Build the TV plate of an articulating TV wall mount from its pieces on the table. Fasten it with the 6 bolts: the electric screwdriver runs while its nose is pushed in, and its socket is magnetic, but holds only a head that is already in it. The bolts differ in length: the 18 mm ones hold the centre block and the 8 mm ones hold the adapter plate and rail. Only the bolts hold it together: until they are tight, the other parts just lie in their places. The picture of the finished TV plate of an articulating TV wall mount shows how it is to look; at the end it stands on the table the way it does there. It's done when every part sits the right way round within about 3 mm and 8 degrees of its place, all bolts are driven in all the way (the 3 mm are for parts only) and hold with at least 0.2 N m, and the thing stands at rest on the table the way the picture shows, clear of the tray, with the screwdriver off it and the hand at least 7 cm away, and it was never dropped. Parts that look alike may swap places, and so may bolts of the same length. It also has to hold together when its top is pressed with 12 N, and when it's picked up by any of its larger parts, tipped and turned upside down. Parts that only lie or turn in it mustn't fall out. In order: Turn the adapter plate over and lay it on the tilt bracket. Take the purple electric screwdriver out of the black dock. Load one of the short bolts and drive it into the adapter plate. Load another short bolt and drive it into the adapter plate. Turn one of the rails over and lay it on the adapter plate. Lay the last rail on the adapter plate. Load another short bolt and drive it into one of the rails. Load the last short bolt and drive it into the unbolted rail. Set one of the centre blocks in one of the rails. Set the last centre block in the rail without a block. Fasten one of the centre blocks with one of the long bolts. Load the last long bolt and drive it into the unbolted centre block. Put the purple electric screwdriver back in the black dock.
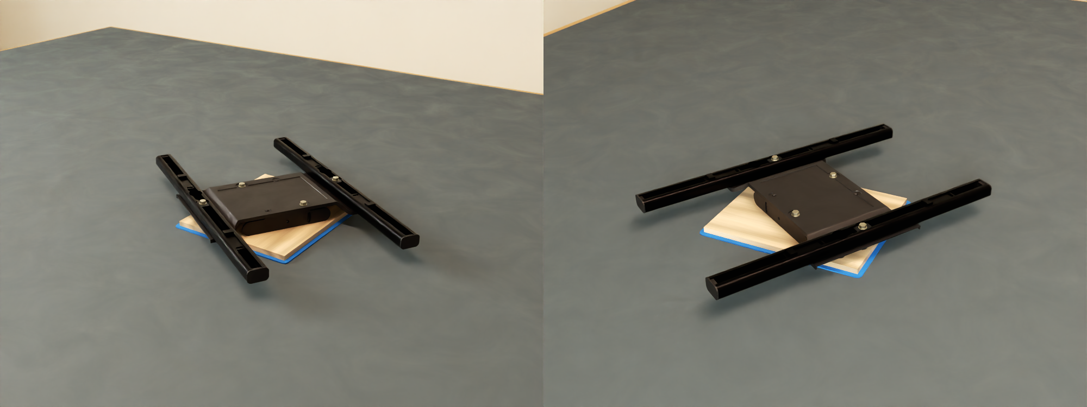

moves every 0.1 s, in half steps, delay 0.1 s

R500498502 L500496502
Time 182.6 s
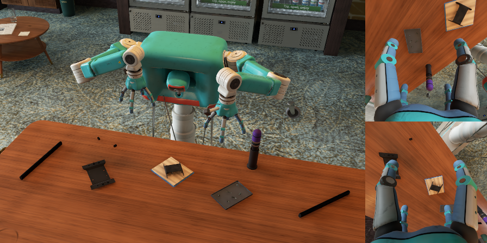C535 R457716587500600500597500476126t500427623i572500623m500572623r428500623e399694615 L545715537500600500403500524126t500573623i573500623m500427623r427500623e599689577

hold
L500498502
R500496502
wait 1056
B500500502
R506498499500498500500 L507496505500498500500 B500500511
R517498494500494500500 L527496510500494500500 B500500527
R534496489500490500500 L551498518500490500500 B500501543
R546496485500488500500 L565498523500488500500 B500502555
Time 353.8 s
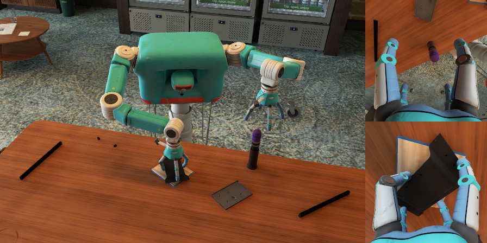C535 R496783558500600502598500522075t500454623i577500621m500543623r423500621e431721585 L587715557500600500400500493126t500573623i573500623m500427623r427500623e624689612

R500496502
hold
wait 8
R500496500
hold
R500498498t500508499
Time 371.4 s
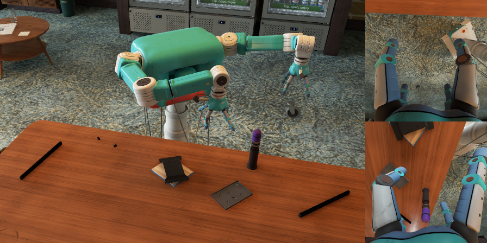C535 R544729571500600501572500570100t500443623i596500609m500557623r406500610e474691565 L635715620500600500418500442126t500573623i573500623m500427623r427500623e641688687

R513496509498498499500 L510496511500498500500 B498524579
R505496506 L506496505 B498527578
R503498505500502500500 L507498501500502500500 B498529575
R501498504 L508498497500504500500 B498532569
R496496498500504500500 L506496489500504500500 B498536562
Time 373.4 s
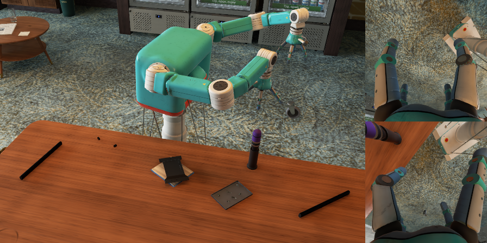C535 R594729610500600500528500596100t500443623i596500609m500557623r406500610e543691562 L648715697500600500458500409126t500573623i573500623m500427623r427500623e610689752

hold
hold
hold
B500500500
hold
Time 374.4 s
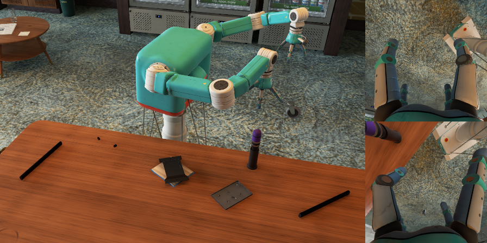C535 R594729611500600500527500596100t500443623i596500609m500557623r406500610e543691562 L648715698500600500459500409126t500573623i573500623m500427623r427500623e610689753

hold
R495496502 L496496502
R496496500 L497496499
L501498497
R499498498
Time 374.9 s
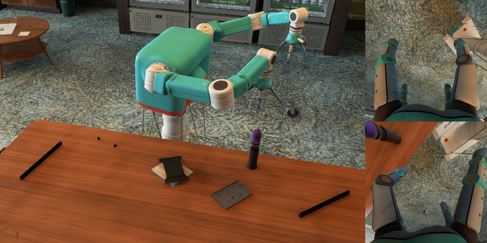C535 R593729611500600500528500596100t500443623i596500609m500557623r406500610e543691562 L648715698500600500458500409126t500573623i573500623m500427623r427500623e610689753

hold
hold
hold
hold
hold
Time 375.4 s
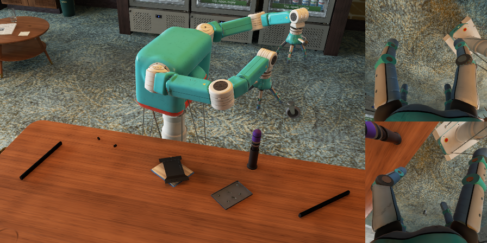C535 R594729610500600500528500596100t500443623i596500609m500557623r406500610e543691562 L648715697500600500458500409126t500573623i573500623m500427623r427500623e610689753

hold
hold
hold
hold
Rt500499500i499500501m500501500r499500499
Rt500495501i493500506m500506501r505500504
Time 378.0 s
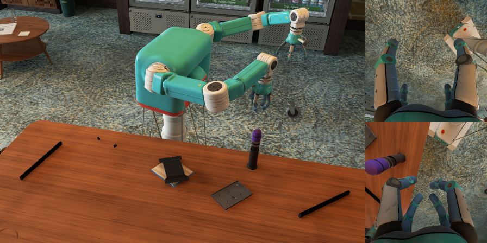C535 R591729599500600500569500572054t500461624i528500623m500528623r472500623e537689554 L648715697500600500458500409126t500573623i573500623m500427623r427500623e610689752

R491498469500536500500t500504500i504500500m500504500r496500500e481494482
R493498468500538500500t500498500i505500500m500505500r495500500 Le500500500
R493496468500538500500t500496500i505500500m500505500r495500500e483496481
R491494469499536498500t500487500i514500500m500513500r487500500 Le499494503
R488502468500536500500t500497500i504500500m500504500r497500500e482506484
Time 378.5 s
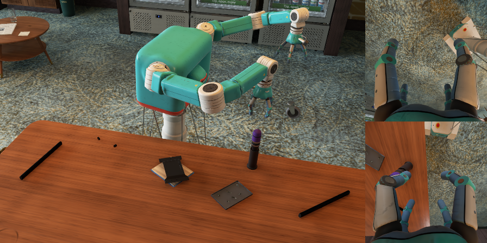C535 R590729590500600500590500543083t500451624i548500624m500548624r452500624e532687549 L648714697500600500458500409126t500573623i573500623m500427623r427500623e610687753

R493500468500538500500t500496499i505500499m500505499r495500499 Le501508497
R494492467500538500500t500501499i500500499m500500499r500500499
R489492470500536500500
R491500469500538500500t500502500i499500500m500499500
R496498467500538500500t500507500i492500500m500492500r508500500
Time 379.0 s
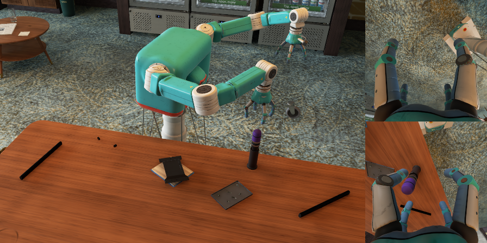C535 R587729581500600500600500509092t500447623i553500623m500553623r447500623e527687545 L648715697500600500458500409126t500573623i573500623m500427623r427500623e610689752

R493498468500536500500t500515499i481500499m500481499r519500499
R489496470500536500500t500525497i466500494m500466494r534500494
R491496469500538500500t500527493i464500489m500464489r536500489 L496496502
R493496468500538500500t500492501i510500501m500511501r489500501
R493498468500536500500t500490503i515500504m500515504r484500504
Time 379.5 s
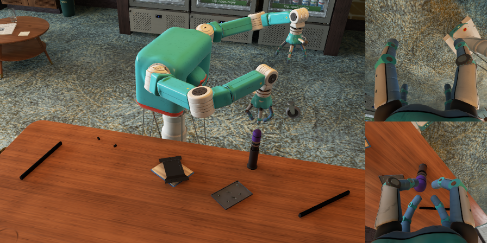C535 R586729572500600500596500474031t500475619i519500617m500519617r481500617e522687541 L648715697500600500458500409126t500573623i573500623m500427623r427500623e610689752

R493502475500530500500t500482503i524500505m500524505r476500505
R494506481498522501500t500492501
R496504491498512501500
hold
hold
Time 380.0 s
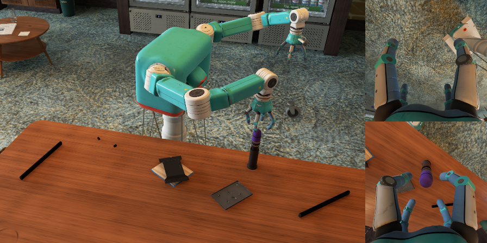C535 R585730567499600500589500454075t500455623i544500623m500544623r456500623e519687539 L648715697500600500458500409126t500573623i573500623m500427623r427500623e610689752

hold
hold
hold
hold
hold
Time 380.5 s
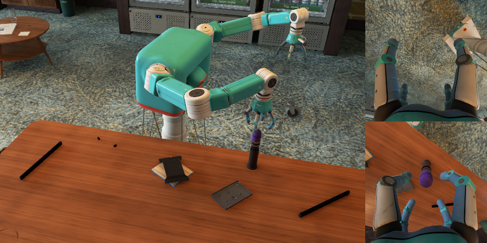C535 R585730567499600499589500454076t500455623i544500623m500544623r456500623e519687539 L648715697500600500458500409126t500573623i573500623m500427623r427500623e610689752

hold
hold
hold
hold
hold
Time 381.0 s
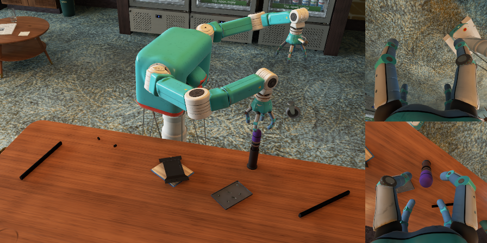C535 R585730567499600499589500454076t500455623i544500623m500544623r456500623e519687539 L648715697500600500458500409126t500573623i573500623m500427623r427500623e610689752

hold
hold
hold
hold
hold
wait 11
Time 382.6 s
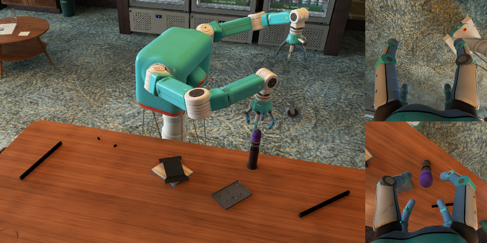C535 R585730567499600499589500454076t500455623i544500623m500544623r456500623e519687539 L648715697500600500458500409126t500573623i573500623m500427623r427500623e610689752

hold
hold
hold
hold
hold
hold
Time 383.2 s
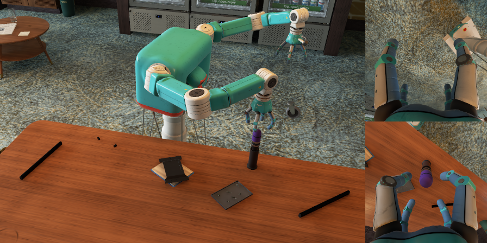C535 R585730567499600499589500454076t500455623i544500623m500544623r456500623e519687539 L648715697500600500458500409126t500573623i573500623m500427623r427500623e610689752

hold
hold
hold
hold
hold
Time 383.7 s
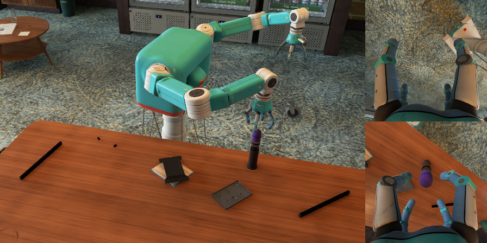C535 R585730567499600499589500454076t500455623i544500623m500544623r456500623e519687539 L648715697500600500458500409126t500573623i573500623m500427623r427500623e610689752

hold
hold
hold
R498504501
R496520502499500498500
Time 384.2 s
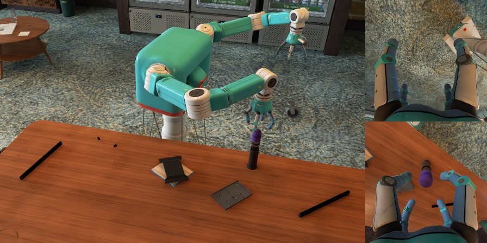C535 R585731567499600499589500454076t500455623i544500623m500544623r456500623e519687539 L648715697500600500458500409126t500573623i573500623m500427623r427500623e610689752

R496540502
R497556499499500498500
R498568501
R498572501
R498568501
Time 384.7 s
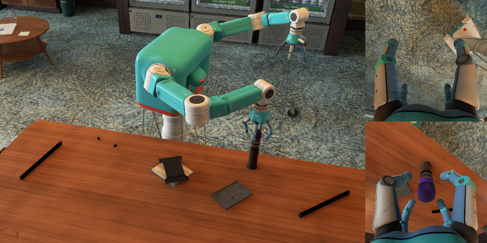C535 R585745567500600499589499454076t500455623i544500623m500544623r456500623e519693538 L648715697500600500458500409126t500573623i573500623m500427623r427500623e610689752

R498552501
R498536501
R497518499
hold
hold
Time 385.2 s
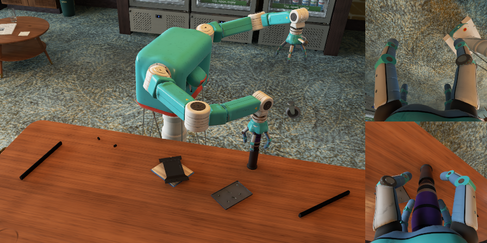C535 R585756567501600499589499454076t500455623i544500623m500544623r456500623e518700537 L648715697500600500458500409126t500573623i573500623m500427623r427500623e610689752

hold
hold
hold
hold
hold
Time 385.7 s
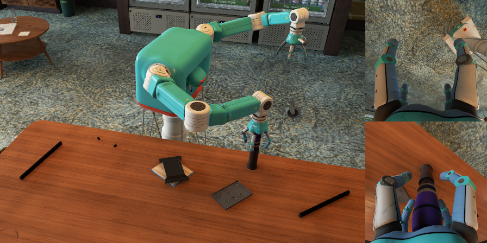C535 R585756567501600499589499454076t500455623i544500623m500544623r456500623e518700537 L648715697500600500458500409126t500573623i573500623m500427623r427500623e610689752

R498498501
R498500501
R498504501
R499506503
R498506501
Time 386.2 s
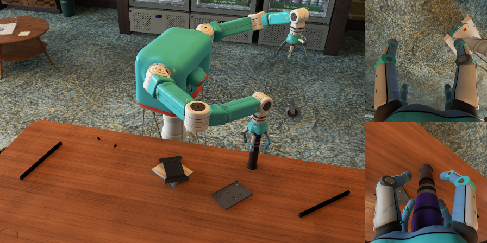C535 R585757567501600499589499454076t500455623i544500623m500544623r456500623e518700537 L648715697500600500458500409126t500573623i573500623m500427623r427500623e610689752

R498504501
R498504501
R498508501
R498496501 B500500500
hold
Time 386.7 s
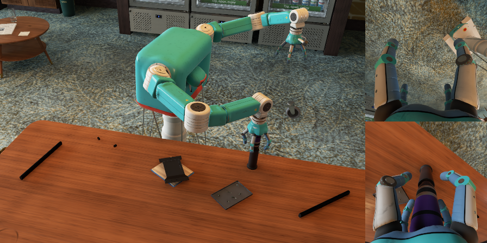C535 R585758567501600499589499454076t500455623i544500623m500544623r456500623e518701537 L648715697500600500458500409126t500573623i573500623m500427623r427500623e610689752

hold
R498498501
hold
hold
hold
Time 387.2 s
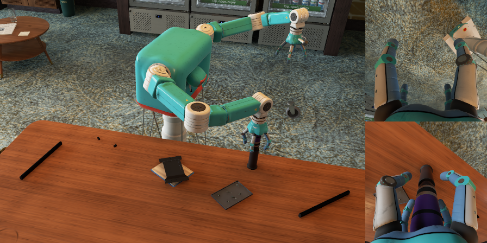C535 R585758567501600499589499454076t500455623i544500623m500544623r456500623e518701537 L648715697500600500458500409126t500573623i573500623m500427623r427500623e610689752

hold
hold
hold
Rt500505500i495500501m500495501r505500501
hold
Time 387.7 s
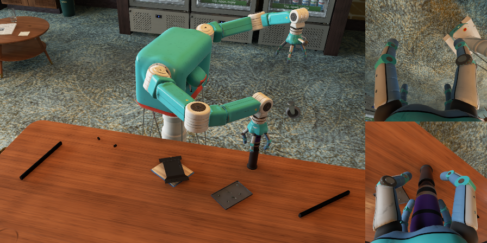C535 R585758567501600499589499454076t500455623i544500623m500544623r456500623e518701537 L648715697500600500458500409126t500573623i573500623m500427623r427500623e610689752

Rt500505500i495500500m500495500r505500500
Rt500505500i495500500m500495500r505500500
Rt500505500i495500500m500495500r505500500
Rt500505500i495500500m500495500r505500500
Rt500506500i495500500m500495500r505500500
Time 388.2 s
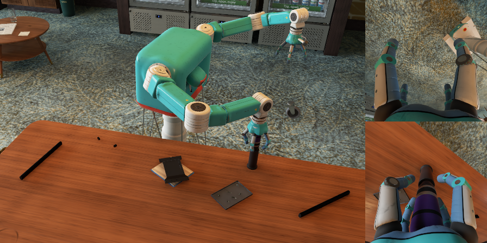C535 R585758567501600499589499454061t500463623i538500623m500537623r463500623e518701537 L648715697500600500458500409126t500573623i573500623m500427623r427500623e610689752

Rt500506500i495500500m500495500r505500500
Rt500506500i495500500m500495500r505500500
Rt500506500i495500500m500495500r505500500
Rt500506500i495500500m500495500r505500500
Rt500506500i495500500m500495500r505500500
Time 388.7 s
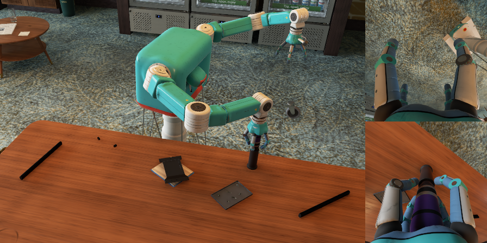C535 R585758567501600499589499454046t500472623i531500623m500530623r470500623e518701537 L648715697500600500458500409126t500573623i573500623m500427623r427500623e610689752

Rt500506500i495500500m500495500r505500500
Rt500506500i495500500m500495500r505500500
Rt500504500i495500500m500495500r505500500
Rt500500499i495500500m500497500r506500500
Rt500502499i499500499m500498499r501500499
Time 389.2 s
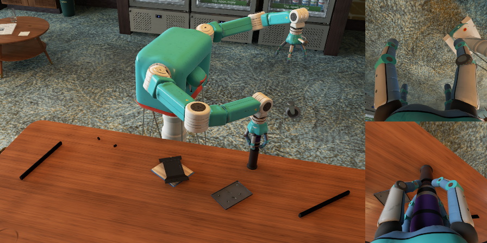C535 R585758567501600499589499454033t500478624i524500624m500525624r477500624e518701537 L648715697500600500458500409126t500573623i573500623m500427623r427500623e610689752

Rt500515493i482500491m500481491r518500491
Rt500527485i467500479m500466479r533500479
Rt500533477i459500467m500458467r541500467
Ri460500468r540500468
Rt500531478
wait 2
